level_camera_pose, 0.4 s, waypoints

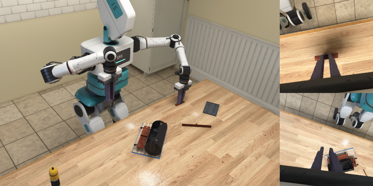R -113 796 1136, -1 100 -1, 63 1 78, 21. L 356 1074 1535, 0 100 0, 78 0 63, 17. Base. Camera 1094, 3 55 83, 100 -6 0
R472699534499600499563501578021 L589768634500600500578500563017 B500500500

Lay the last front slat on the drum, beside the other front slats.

L589759633500600500578500563000
